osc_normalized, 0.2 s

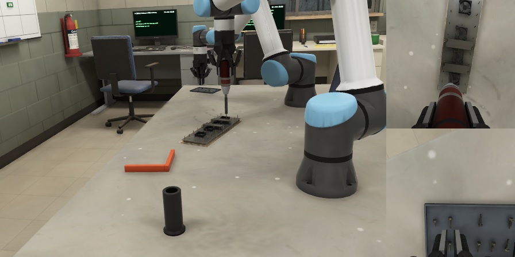R 579 -732 54, 1 2 -100, -93 37 0, 8. L 370 -81 218, 0 -1 -100, 98 -18 0, 36. Camera 209 1367 463, 19 -93 -31, -98 -18 -5

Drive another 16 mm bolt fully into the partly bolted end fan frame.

[0.000, -0.007, -0.068, 0.000, 0.000, 0.000, 0.80, -0.003, -0.003, -0.012, 0.000, 0.000, 0.000, 0.38]
